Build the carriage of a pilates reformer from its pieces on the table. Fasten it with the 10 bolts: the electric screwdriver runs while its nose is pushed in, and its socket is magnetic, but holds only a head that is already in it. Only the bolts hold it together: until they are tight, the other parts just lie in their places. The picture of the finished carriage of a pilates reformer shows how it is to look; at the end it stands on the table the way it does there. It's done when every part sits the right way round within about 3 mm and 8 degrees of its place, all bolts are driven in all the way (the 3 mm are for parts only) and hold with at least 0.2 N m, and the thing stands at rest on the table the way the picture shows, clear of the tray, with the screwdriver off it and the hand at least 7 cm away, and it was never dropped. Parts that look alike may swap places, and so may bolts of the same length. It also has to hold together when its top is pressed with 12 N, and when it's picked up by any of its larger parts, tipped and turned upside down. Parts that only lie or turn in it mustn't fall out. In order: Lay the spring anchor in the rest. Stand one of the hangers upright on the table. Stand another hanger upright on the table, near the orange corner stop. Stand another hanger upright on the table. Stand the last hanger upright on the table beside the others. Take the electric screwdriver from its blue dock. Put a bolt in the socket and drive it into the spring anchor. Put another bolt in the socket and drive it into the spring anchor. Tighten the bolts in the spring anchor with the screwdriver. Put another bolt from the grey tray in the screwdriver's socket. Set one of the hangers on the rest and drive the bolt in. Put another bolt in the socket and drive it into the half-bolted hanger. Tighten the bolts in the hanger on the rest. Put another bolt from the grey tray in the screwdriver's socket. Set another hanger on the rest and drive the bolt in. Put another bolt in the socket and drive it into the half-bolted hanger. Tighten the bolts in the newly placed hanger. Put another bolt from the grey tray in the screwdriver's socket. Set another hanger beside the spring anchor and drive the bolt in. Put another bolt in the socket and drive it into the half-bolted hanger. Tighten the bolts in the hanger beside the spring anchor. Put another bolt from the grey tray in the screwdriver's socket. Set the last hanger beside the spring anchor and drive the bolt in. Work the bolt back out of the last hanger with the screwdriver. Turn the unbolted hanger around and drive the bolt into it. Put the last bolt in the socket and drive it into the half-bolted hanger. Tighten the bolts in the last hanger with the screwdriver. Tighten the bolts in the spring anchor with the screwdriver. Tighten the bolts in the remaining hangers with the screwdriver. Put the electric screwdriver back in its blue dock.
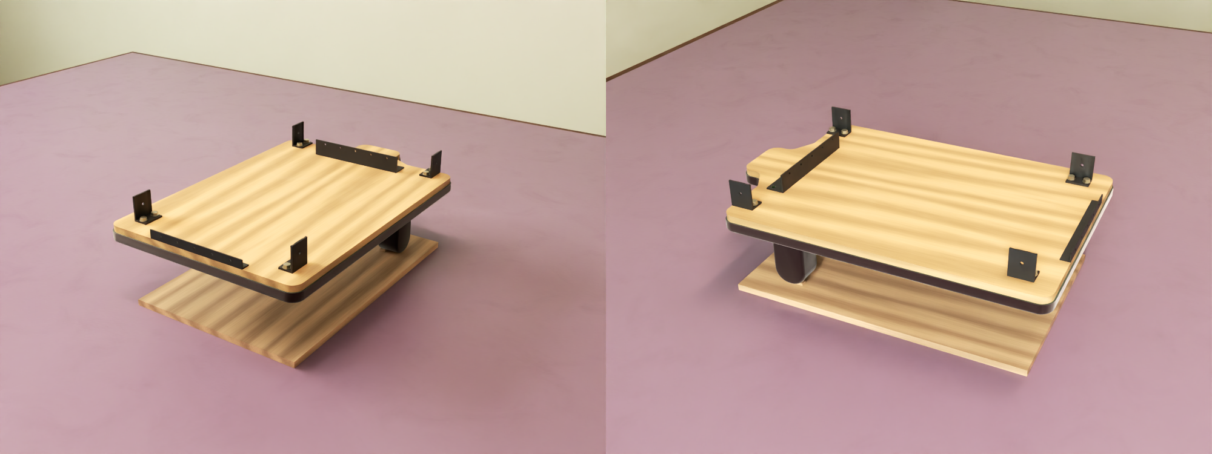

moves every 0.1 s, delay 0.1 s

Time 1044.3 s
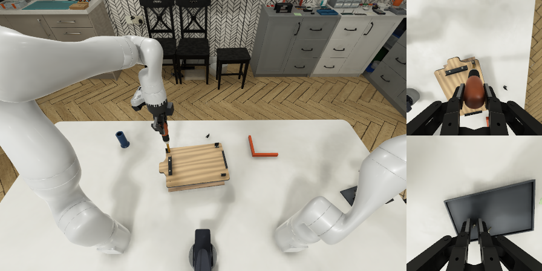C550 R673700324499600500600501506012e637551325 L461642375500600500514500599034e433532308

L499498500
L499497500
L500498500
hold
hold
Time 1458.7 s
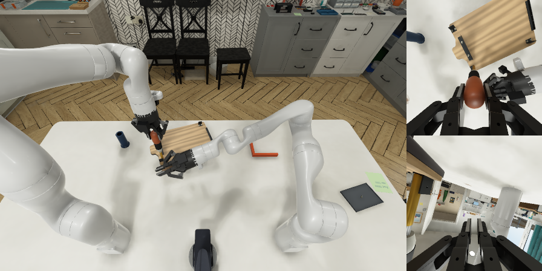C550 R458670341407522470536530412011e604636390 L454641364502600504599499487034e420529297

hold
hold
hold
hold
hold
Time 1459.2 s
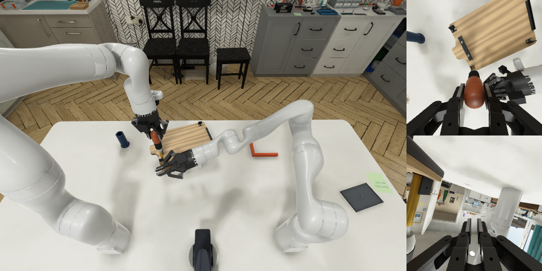C550 R458670341407522470536530412011e604636390 L454640364501600504599499487034e420529297

hold
hold
hold
hold
hold
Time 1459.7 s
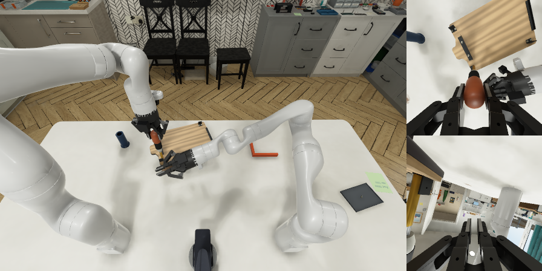C550 R458670341407522470536530412011e604636390 L454640364501600504599499487034e420529297

hold
hold
hold
hold
hold
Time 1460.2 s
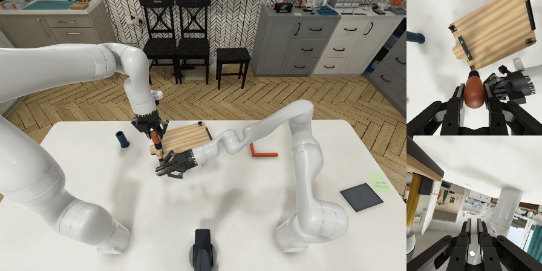C550 R458670341407522470536530412011e604636390 L454640364501600504599499487034e420529297

hold
hold
hold
hold
hold
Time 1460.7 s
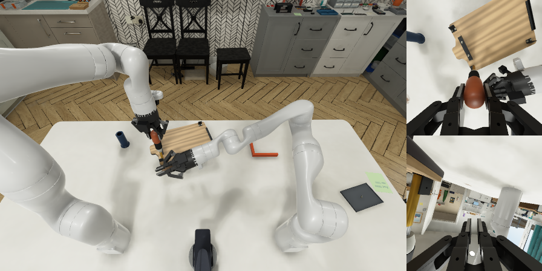C550 R458670341407522470536530412011e604636390 L454640364501600504599499487034e420529297

hold
hold
hold
hold
hold
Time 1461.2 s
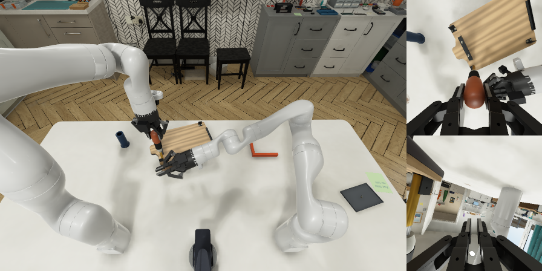C550 R458670341407522470536530412011e604636390 L454641364501600504599499487034e420529297

hold
hold
hold
hold
hold
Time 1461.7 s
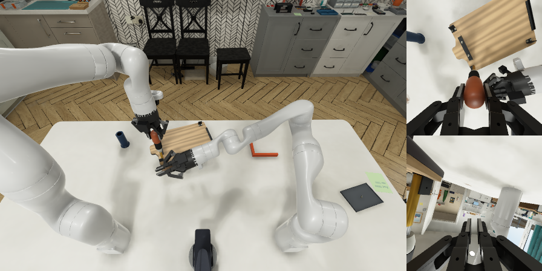C550 R458670341407522470536530412011e604636390 L454640364501600504599499487034e420529297

hold
hold
hold
hold
hold
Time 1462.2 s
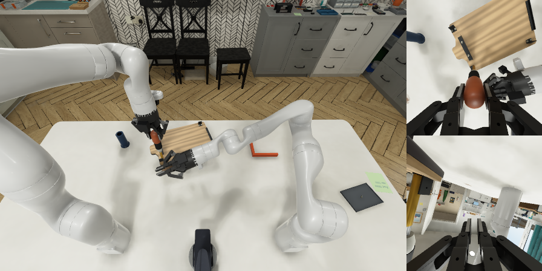C550 R458670341407522470536530412011e604636390 L454640364501600504599499487034e420529297

hold
hold
hold
hold
hold
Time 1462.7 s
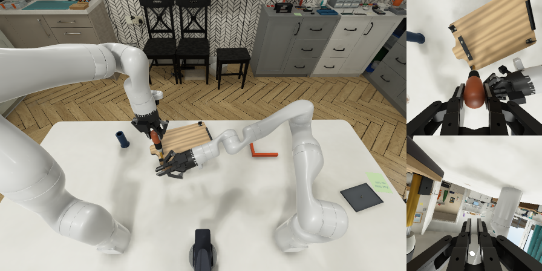C550 R458670341407522470536530412011e604636390 L454640364501600504599499487034e420529297

hold
hold
hold
hold
hold
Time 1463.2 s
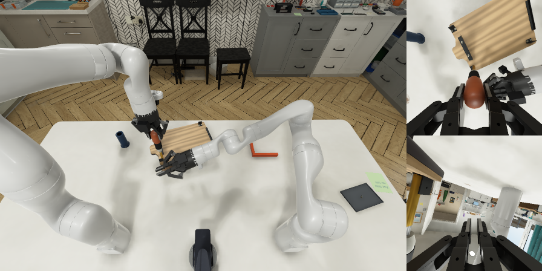C550 R458670341407522470536530412011e604636390 L454640364501600504599499487034e420529297

hold
hold
hold
hold
hold
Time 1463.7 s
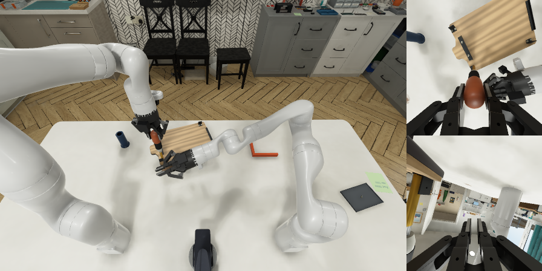C550 R458670341407522470536530412011e604636390 L454640364501600504599499487034e420529297

hold
hold
hold
hold
hold
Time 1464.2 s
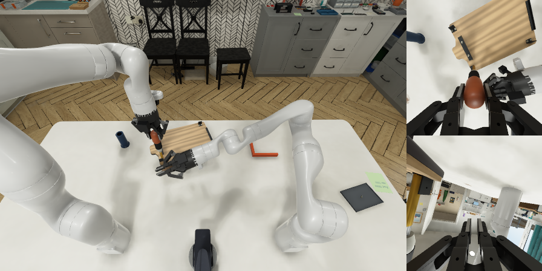C550 R458670341407522470536530412011e604636390 L454640364501600504599499487034e420529297

hold
hold
hold
hold
hold
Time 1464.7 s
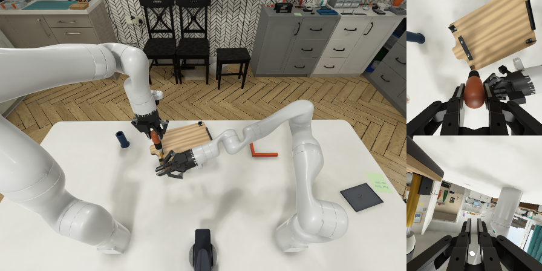C550 R458670341407522470536530412011e604636390 L454640364501600504599499487034e420529297

hold
hold
hold
hold
hold
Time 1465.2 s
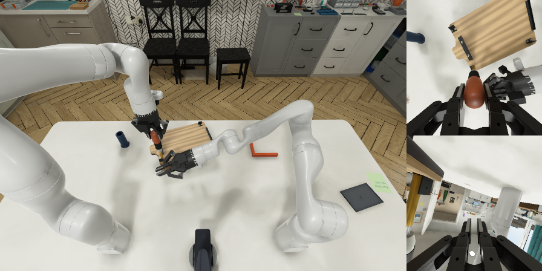C550 R458670341407522470536530412011e604636390 L454640364501600504599499487034e420529297

hold
hold
hold
hold
hold
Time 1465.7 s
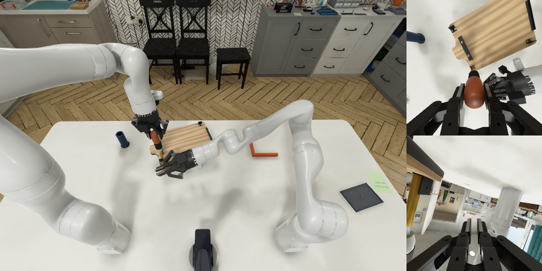C550 R458670341407522470536530412011e604636390 L454640364501600504599499487034e420529297

hold
hold
hold
hold
hold
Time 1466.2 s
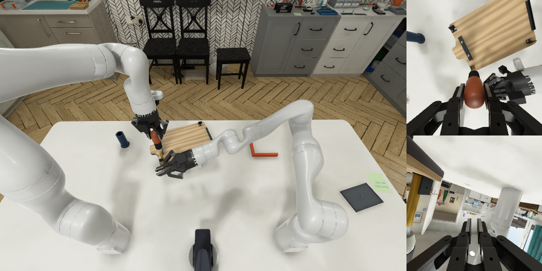C550 R458670341407522470536530412011e604636390 L454640364501600504599499487034e420529297

hold
hold
hold
hold
hold
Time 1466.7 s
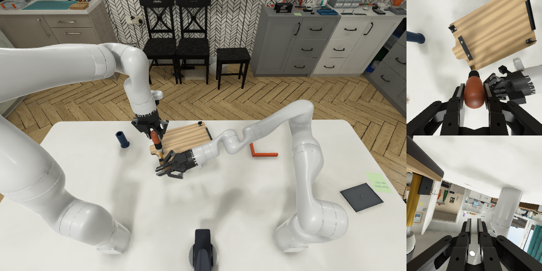C550 R458670341407522470536530412011e604636390 L454640364501600504599499487034e420529297

hold
hold
hold
hold
hold
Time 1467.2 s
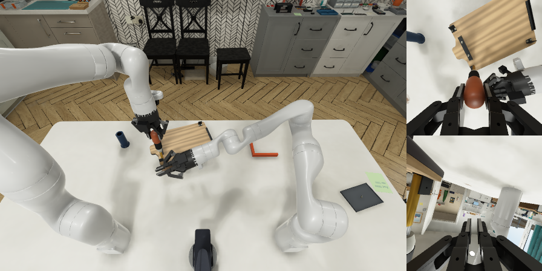C550 R458670341407522470536530412011e604636390 L454640364501600504599499487034e420529297

hold
hold
hold
hold
hold
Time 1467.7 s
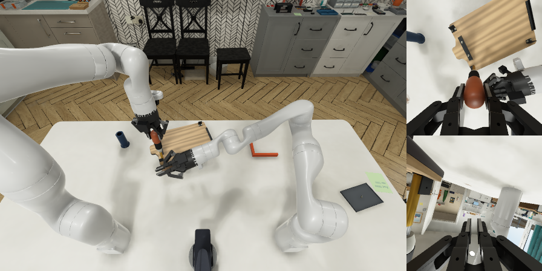C550 R458670341407522470536530412011e604636390 L454640364501600504599499487034e420529297

hold
hold
hold
hold
hold
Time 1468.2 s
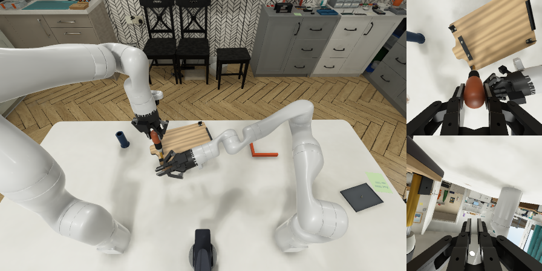C550 R458670341407522470536530412011e604636390 L454641364501600504599499487034e420529297

hold
hold
hold
hold
hold
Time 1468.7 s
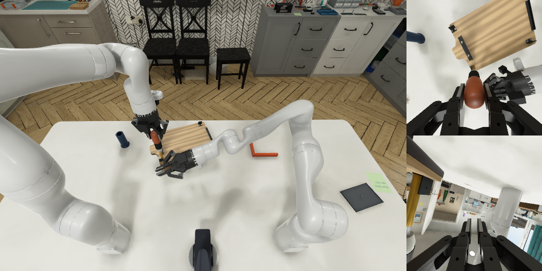C550 R458670341407522470536530412011e604636390 L454640364501600504599499487034e420529297

hold
hold
L500501500
L500505501
L500507502
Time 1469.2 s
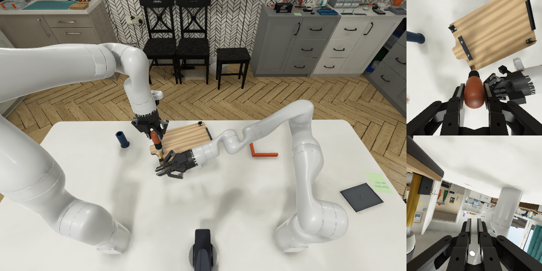C550 R458670341407522470536530412011e604636390 L454641364501600504599499487034e420529297

L500506501
L500502500
L500498500
L500496500
L500496501
